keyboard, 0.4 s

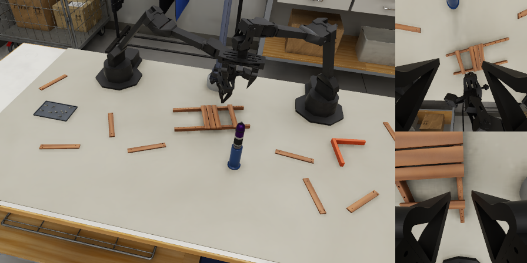R 142 826 1082, 0 100 -1, -11 1 99, 32. L 165 628 913, -1 100 1, -98 -1 22, 66. Camera 887, 3 69 73, 100 -4 0

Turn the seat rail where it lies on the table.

R> a1 f5 w1
